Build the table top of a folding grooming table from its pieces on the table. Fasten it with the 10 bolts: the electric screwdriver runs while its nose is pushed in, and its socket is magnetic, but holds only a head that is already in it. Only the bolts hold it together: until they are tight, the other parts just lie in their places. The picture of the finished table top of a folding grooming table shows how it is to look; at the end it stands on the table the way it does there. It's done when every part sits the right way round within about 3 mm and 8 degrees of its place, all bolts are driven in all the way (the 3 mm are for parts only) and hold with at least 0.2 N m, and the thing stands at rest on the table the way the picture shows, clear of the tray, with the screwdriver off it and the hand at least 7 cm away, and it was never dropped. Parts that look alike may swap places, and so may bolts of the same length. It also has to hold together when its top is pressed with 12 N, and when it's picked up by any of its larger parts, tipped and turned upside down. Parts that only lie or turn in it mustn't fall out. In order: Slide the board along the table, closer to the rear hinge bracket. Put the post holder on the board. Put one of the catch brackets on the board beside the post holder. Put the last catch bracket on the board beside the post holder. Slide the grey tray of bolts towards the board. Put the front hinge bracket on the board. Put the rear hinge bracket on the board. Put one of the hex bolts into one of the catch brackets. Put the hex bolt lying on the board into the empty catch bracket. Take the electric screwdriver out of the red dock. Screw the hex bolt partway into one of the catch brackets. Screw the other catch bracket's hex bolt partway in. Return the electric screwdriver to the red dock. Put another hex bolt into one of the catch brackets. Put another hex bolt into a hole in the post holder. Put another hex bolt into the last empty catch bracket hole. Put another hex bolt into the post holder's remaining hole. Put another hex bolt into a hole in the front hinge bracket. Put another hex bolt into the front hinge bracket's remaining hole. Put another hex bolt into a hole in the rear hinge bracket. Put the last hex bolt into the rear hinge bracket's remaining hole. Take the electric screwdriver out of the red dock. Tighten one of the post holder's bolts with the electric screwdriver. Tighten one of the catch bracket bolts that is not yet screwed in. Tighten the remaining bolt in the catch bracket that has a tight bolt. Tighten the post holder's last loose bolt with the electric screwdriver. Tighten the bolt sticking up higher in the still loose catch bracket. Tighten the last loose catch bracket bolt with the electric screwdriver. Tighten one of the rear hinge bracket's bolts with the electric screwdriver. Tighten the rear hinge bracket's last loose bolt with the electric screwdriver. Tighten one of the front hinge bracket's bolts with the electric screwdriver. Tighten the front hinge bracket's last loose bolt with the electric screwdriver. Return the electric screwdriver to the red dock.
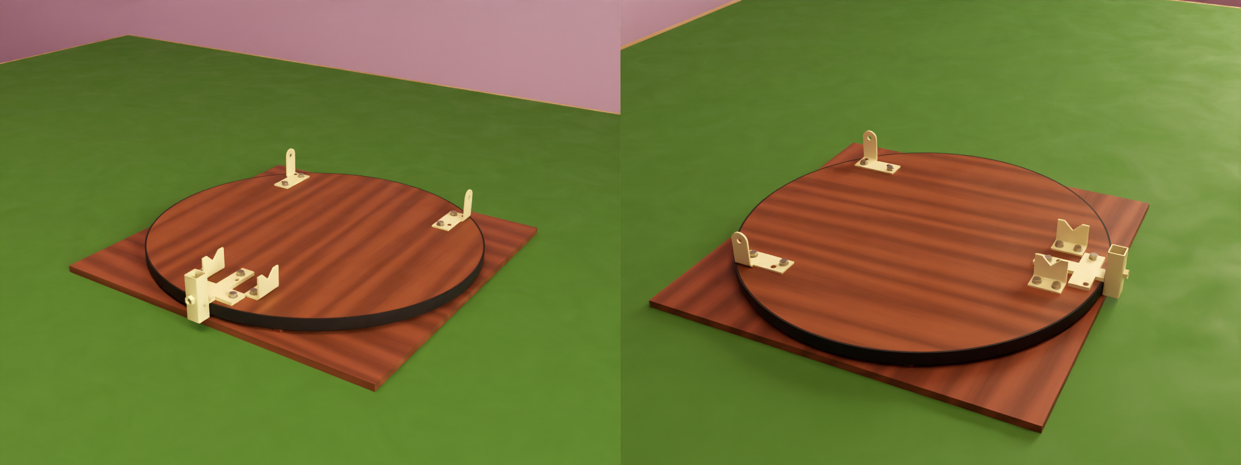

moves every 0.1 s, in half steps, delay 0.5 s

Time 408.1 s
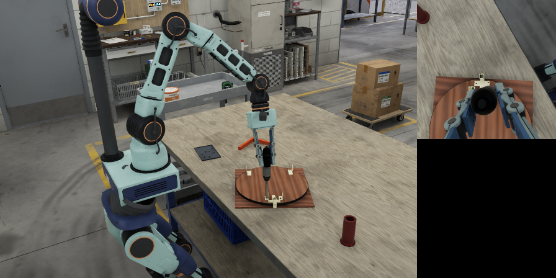C524 R543670573507595469403499475030e469548592

R500502500502490500500
R502502500502480500500
R502502500502472500500
R500500500502466500500
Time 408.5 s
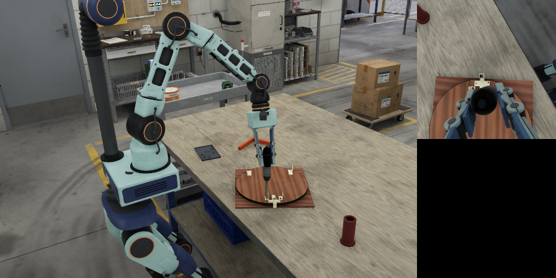C524 R543670573507595469403499475030e469548592

R500500500502464500500
R500502500502464500500
R500502502502470500500
R500500500502492500500
